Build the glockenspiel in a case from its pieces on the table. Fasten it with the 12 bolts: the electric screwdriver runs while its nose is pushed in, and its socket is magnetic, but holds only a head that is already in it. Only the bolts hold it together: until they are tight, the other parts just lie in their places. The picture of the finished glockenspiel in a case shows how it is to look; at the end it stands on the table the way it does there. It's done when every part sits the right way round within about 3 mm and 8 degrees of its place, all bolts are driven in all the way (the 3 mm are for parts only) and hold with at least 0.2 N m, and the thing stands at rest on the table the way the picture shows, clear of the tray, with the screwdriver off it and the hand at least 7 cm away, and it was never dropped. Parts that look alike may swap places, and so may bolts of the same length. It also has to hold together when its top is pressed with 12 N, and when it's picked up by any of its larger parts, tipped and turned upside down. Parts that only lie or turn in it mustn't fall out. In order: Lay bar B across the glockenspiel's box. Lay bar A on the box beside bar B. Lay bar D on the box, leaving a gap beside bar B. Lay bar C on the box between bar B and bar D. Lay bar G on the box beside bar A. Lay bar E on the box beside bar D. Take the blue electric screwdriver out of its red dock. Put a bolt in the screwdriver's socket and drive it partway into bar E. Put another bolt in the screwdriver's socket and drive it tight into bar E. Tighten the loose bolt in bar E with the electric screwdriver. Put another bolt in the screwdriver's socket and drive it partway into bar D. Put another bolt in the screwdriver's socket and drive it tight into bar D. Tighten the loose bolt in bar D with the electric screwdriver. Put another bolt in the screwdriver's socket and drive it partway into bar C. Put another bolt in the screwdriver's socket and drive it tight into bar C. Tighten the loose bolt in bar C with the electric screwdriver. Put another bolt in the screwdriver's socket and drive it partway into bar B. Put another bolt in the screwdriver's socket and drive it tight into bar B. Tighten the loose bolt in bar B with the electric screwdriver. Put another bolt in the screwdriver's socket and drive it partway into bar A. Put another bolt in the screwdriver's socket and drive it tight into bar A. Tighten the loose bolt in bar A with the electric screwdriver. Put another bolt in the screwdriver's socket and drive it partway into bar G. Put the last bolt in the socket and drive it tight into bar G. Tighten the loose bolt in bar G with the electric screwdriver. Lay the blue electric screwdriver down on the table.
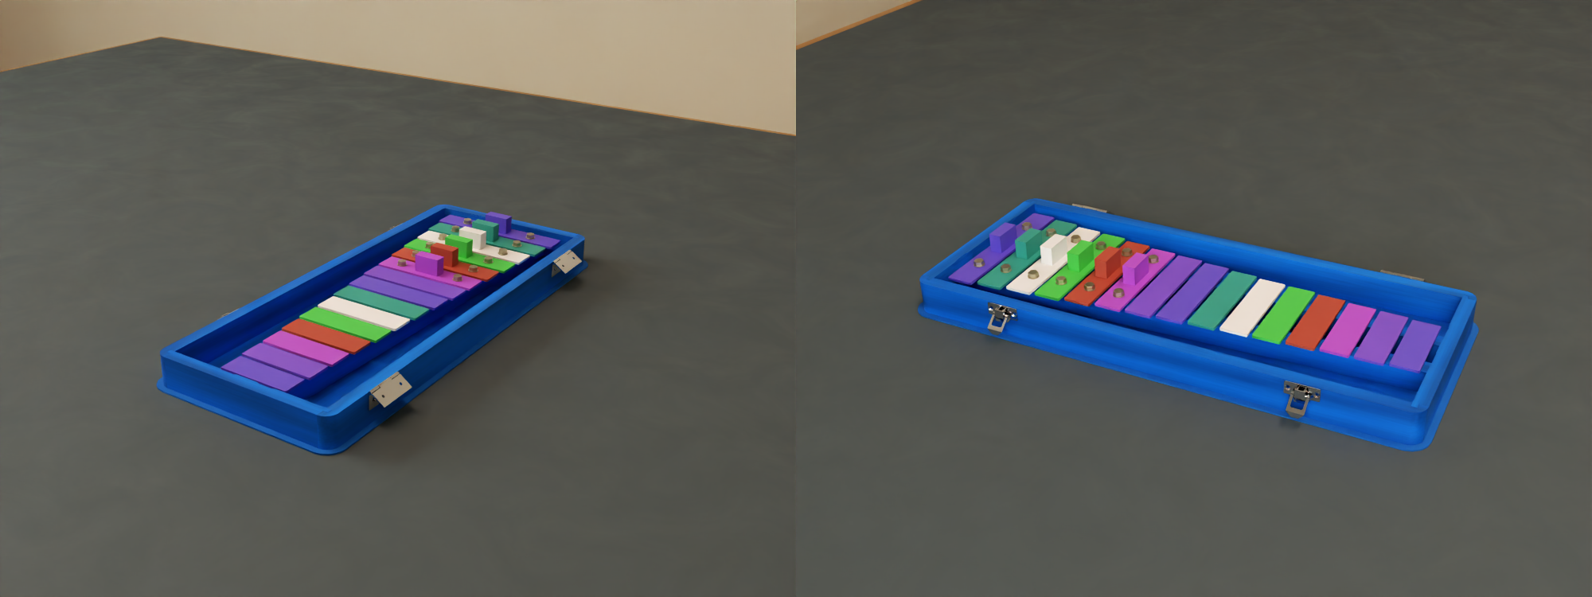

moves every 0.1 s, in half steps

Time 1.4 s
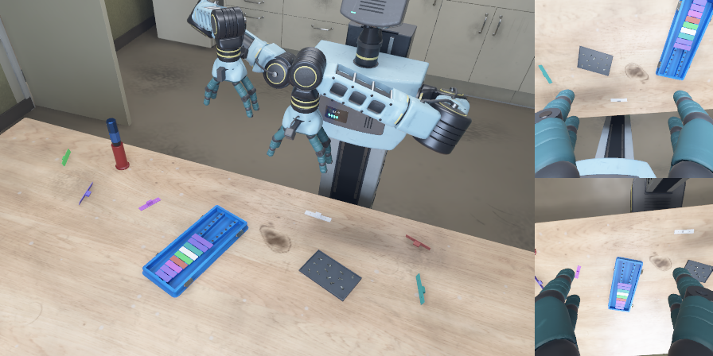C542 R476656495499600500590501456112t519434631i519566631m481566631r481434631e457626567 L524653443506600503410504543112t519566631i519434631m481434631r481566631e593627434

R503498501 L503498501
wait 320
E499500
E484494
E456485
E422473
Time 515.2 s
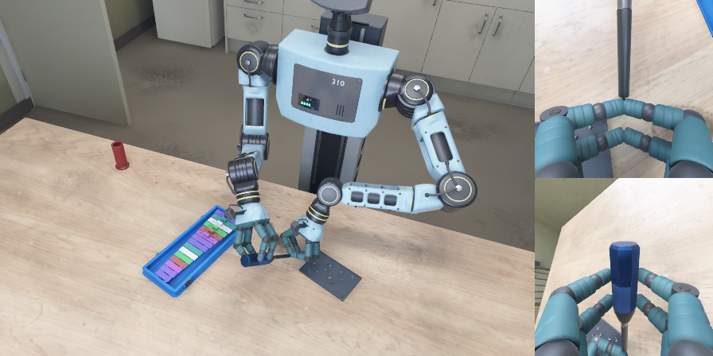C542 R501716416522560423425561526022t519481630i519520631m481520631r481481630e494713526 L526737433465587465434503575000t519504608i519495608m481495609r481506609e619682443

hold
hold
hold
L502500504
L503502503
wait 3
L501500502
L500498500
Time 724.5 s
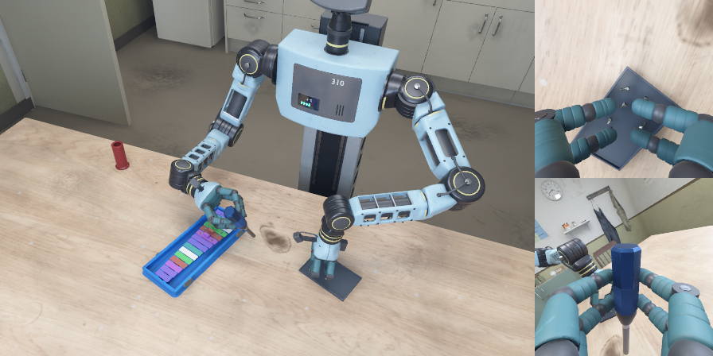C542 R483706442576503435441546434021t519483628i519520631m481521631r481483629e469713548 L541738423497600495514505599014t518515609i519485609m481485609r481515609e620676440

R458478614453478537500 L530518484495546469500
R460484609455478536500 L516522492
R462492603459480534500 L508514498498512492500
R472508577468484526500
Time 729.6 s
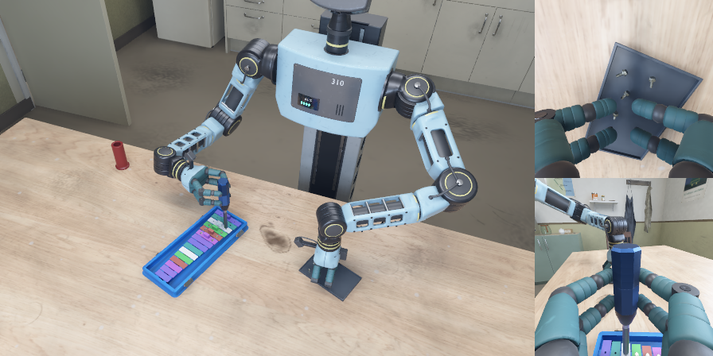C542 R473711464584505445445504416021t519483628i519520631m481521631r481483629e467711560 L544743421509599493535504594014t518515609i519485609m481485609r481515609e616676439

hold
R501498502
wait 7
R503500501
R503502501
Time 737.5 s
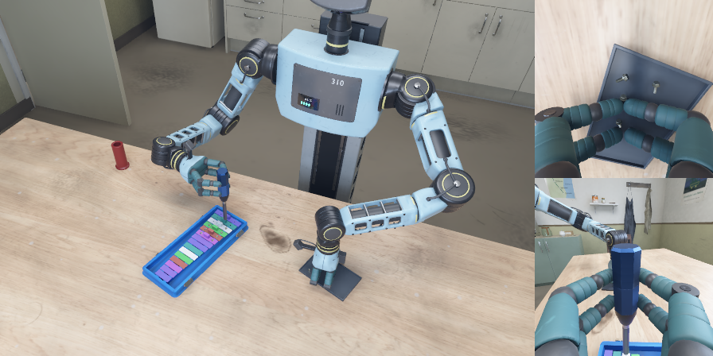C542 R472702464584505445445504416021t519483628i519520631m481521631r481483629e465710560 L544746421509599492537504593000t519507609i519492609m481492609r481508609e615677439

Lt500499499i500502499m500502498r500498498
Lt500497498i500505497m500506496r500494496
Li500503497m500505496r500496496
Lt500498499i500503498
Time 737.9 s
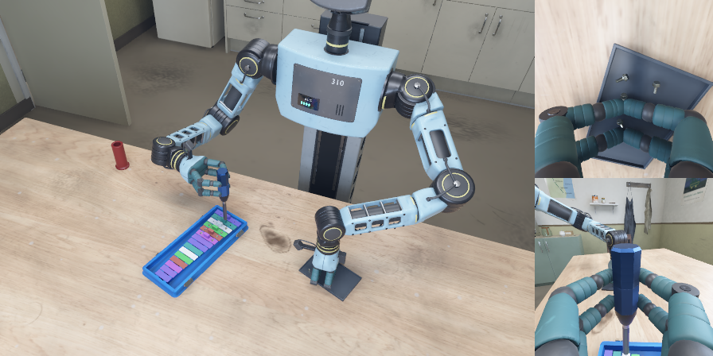C542 R473702464584505445445504416021t519483628i519520631m481521631r481483629e465710560 L544746421509599492537504593000t519505608i519495608m481494609r481506609e615677439

Lr500496497
Li500504498m500505497r500495497
Lt500497498i500505497m500506496
L501498502r500494496
Lt500496498i500506496m500507495r500493496
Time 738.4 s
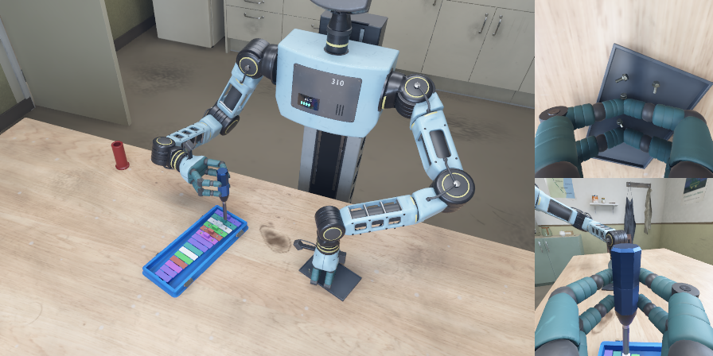C542 R473702464584505445445504416021t519483628i519520631m481521631r481483629e465710560 L544746421510599492537504593000t519505608i519495608m481494609r481506608e615677439

L501496502r500493495
L501494502t500495497i500507495m500508494r500492494
L501490502i500508494
L501486502
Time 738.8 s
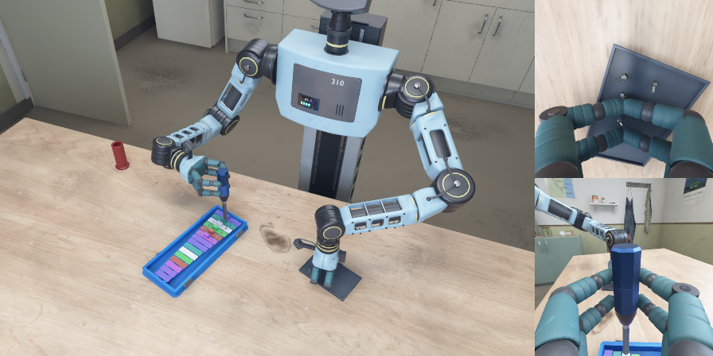C542 R473702464584505445445504416021t519483628i519520631m481521631r481483629e465710560 L544745421510599492537504593000t519504608i519495608m481494609r481505608e615677439

L502484499
L502484499
L501484502
L501486502
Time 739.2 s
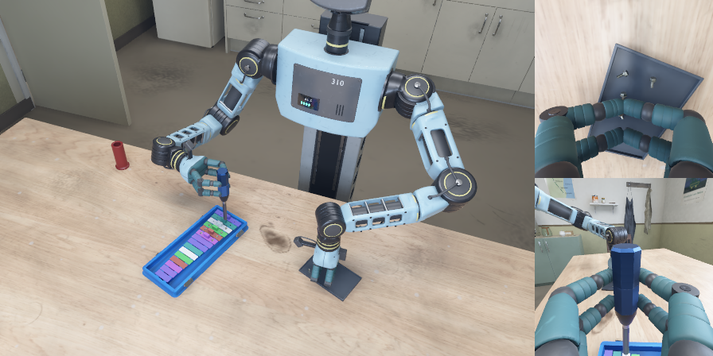C542 R473702464584505446445504416021t519483628i519520631m481521631r481483629e465710560 L544742421509599492537504593000t519504608i519495608m481494609r481505608e615676439

hold
hold
hold
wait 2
Le497486495
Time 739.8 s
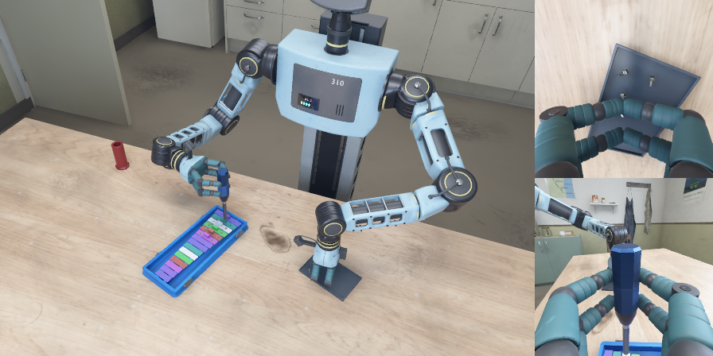C542 R473702464584505445445504416021t519483628i519520631m481521631r481483629e465710560 L544742421510599492537504593000t519504608i519495608m481494609r481505608e615676439

hold
hold
R503498501
hold
hold
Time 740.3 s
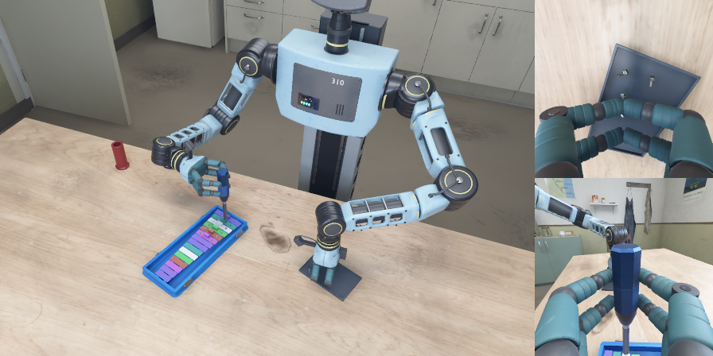C542 R473702464584505445445504416021t519483628i519520631m481521631r481483629e465710560 L544742421510599492537504593000t519504608i519495608m481494609r481505608e615674438

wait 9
R503498497502502499500 L501494502
R510500482508506494500 L502478504501498502500
R517504461517514490500 L496466506501488506500
R528506436530524484500 L483470515505466520500
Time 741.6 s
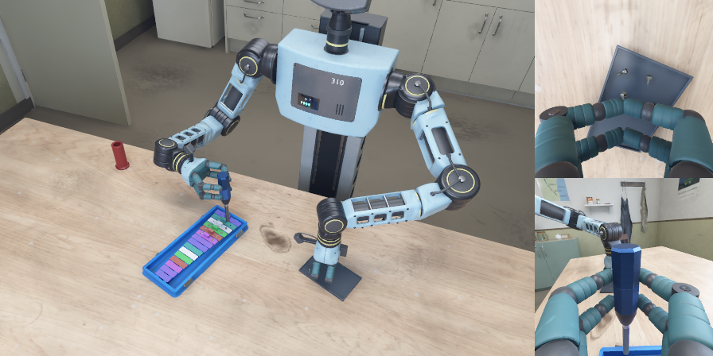C542 R474703460581505442442511419021t519483628i519520631m481521631r481483629e466710559 L543738422508599493533504594000t519504608i519495608m481494609r481505608e616673438

R537510417541532479500 L467482524506442532500
R542510404546538475500 L457496531507426543500
R544510399547540474500 L454504534502420547500
R543508397547540474500 L451506538497418550500
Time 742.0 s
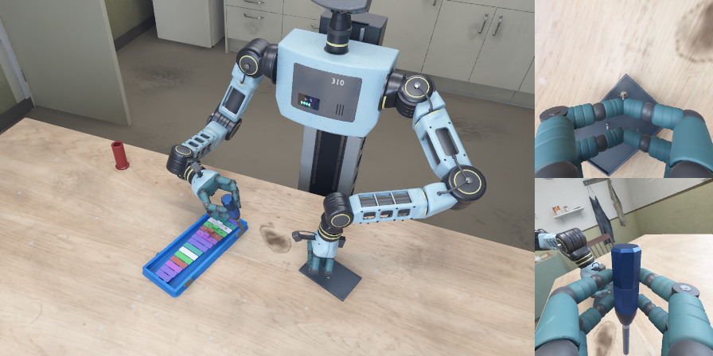C542 R481705444570512430431539438021t519483628i519520631m481521631r481483629e468711554 L538738426487599494492505600000t519504608i519495608m481494609r481505608e621676440

R543508397549540473500 L450508539490416551500
R543508397549542473500 L450508540485418549500
R545508396549542473500 L454508539482424546500
R545506396549542473500 L460506534482438537500
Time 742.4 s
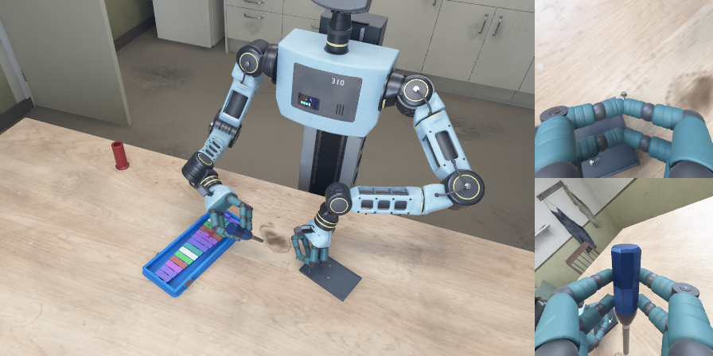C542 R489707427556524421429563469021t519483628i519520631m481521631r481483629e469712544 L532740433469592476448505585000t519504608i519495608m481494609r481505608e625683446

R543510403546540475500 L470502525484452527500
R547524425539534480500 L481500515490472518500
R548536456530526484500 L491500509495486509500
R541542488
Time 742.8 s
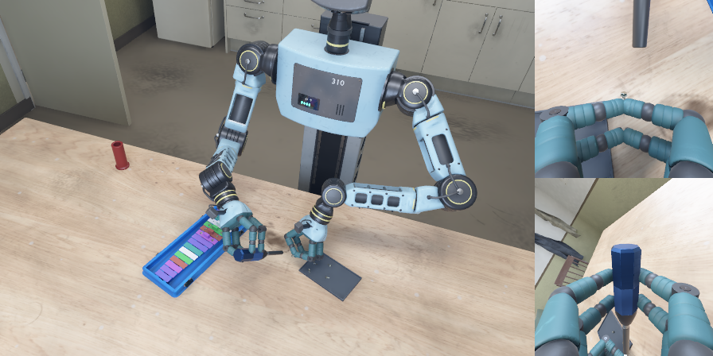C542 R497711415545536418434575496021t519483628i519520631m481521631r481483629e475712531 L529740436466588466434503575000t519504608i519495608m481494609r481505608e623688449

R532538507
R517526512
hold
hold
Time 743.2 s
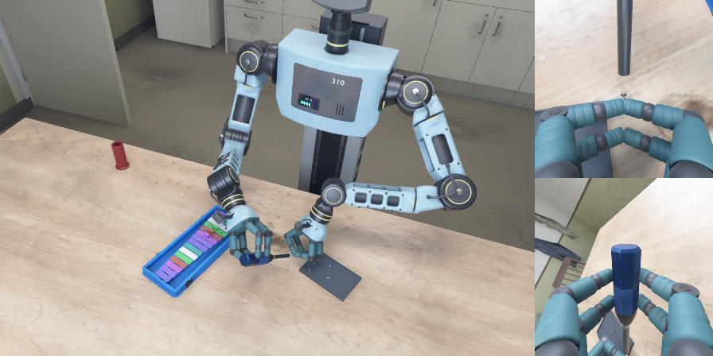C542 R500715416544537418435576499021t519483628i519520631m481521631r481483629e478713533 L529740436466587466434503575000t519504608i519495608m481494609r481505608e623688449

hold
L501498502
R502498504
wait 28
L497496499
L491492495499498503500
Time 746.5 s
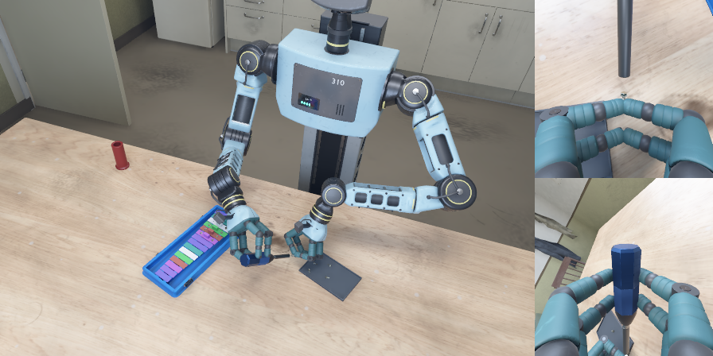C542 R500715416544537418435576499021t519483628i519520631m481521631r481483629e479713533 L529740436465587466434503575000t519504608i519495608m481494609r481505608e623688449

L488488492
L488486492
L490488493500498500500
hold
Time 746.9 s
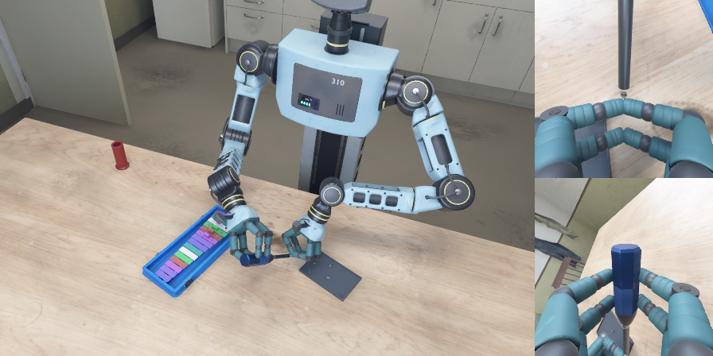C542 R500715416544537418435576499021t519483628i519520631m481521631r481483629e479713533 L527738434465587465433503574000t519504608i519495608m481494609r481505608e622688448

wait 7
L501498502
hold
hold
hold
hold
L499498503
hold
L498496501
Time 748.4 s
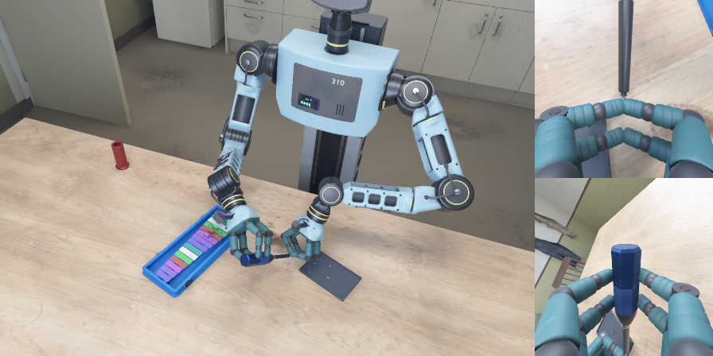C542 R500715416544537418435576499021t519483628i519520631m481521631r481483629e479713533 L527738434465587465433503574000t519504608i519495608m481494609r481505608e621688448

hold
hold
L498498501
L498496501
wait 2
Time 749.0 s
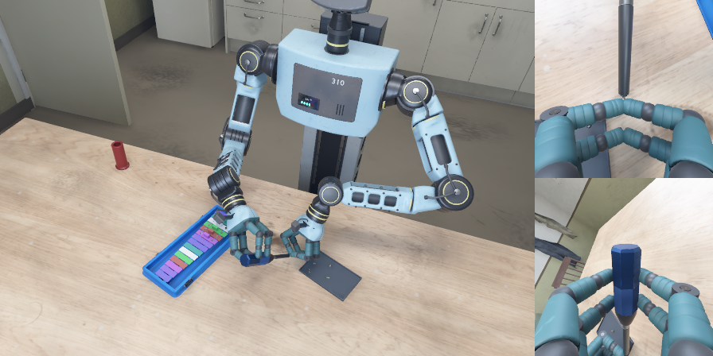C542 R500715416544537418435576499021t519483628i519520631m481521631r481483629e479713533 L527737434465587465433503574000t519504608i519495608m481494609r481505608e621688448

L500498500
hold
hold
hold
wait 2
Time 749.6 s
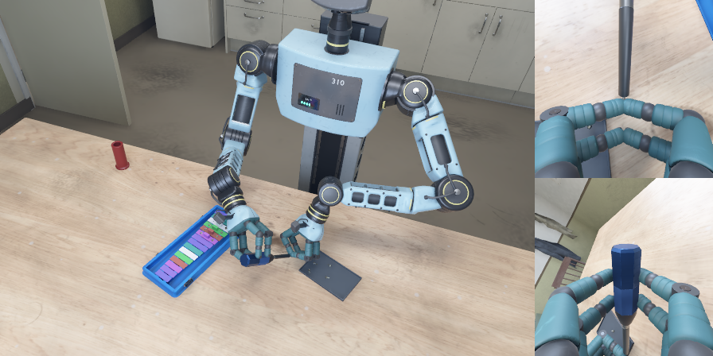C542 R500715416544537418435576499021t519483628i519520631m481521631r481483629e479713533 L526737433465587465433503574000t519504608i519495608m481494609r481505608e621688448

Le500510504
hold
L499498503
hold
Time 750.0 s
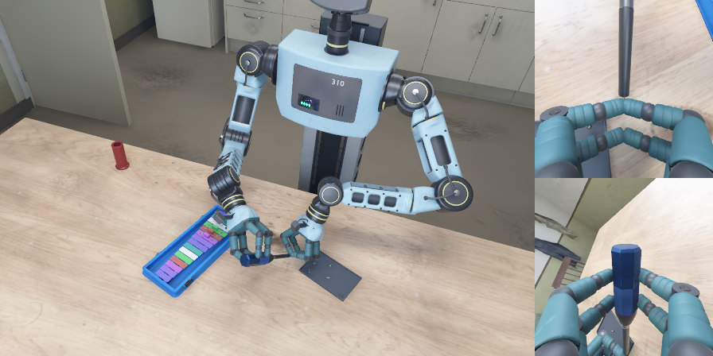C542 R500715416544537418435576499021t519483628i519520631m481521631r481483629e479714533 L526737433465587465433503574000t519504608i519495608m481494609r481505608e621689448

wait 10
L500498500
hold
Lt500496497i500506495m500507495r500493495
R501498502 Lt500498499i500503498m500503498r500497498
Lt500501500i500499500m500499500r500501500
Lt500503500i500497500m500497500r500503500
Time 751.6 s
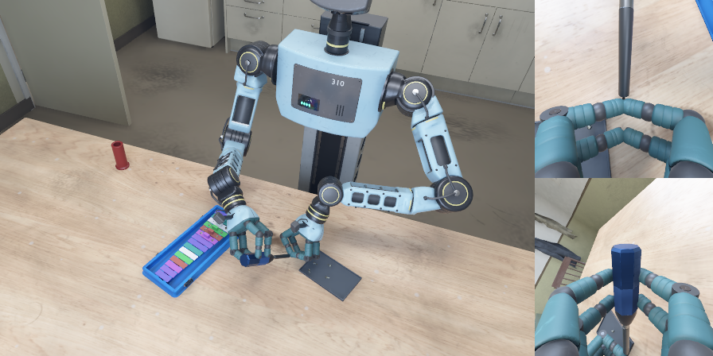C542 R500715416544537418435576499021t519483628i519520631m481521631r481483629e479714533 L526737433465587465433503574000t519504609i519495609m481494609r481506609e621689448

Lt500505500i500495500m500495500r500505500
Lt500507500i500494500m500495500r500505500
Lr500504500
hold
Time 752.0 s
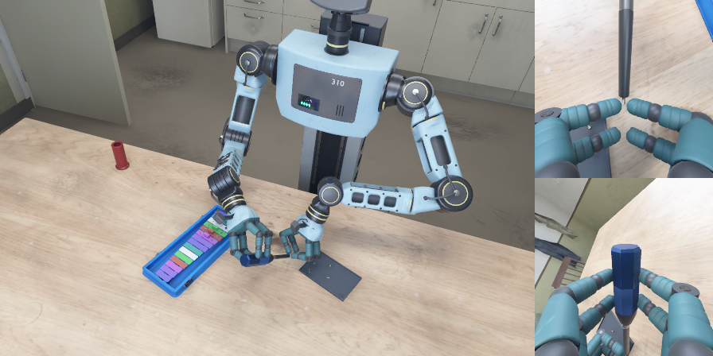C542 R500715416544537418435576499021t519483628i519520631m481521631r481483629e479714533 L526737433465587465433503574006t519511608i519489609m481489609r481511609e621689448

hold
Li500499501
Lt500500501
hold
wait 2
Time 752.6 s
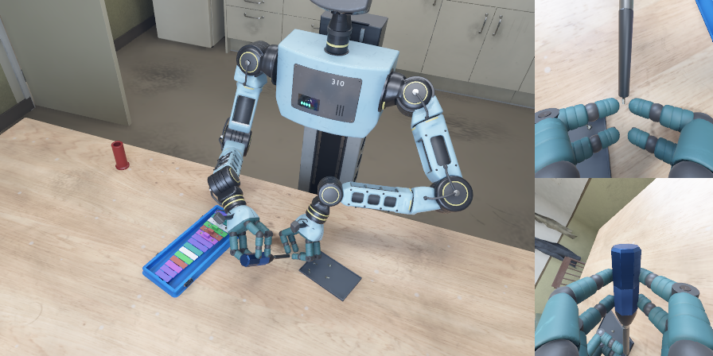C542 R500715416544537418435576499021t519483628i519520631m481521631r481483629e479714533 L526737433465587465433503574008t519512609i519488609m481488609r481512609e621689448

hold
hold
hold
hold
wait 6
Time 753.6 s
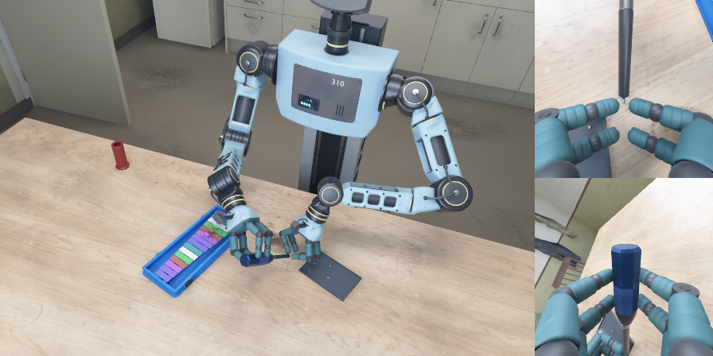C542 R500715416544537418435576499021t519483628i519520631m481521631r481483629e479714533 L526737433465587465433503574008t519512609i519488609m481488609r481512609e621689448

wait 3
R498494501 L502500504500502500500t500499500i500501500m500501500
R491484495 L513504509502510499500
R480472496498498501500 L527508512504522494500
R465466516490492507500 L537506503508550488500
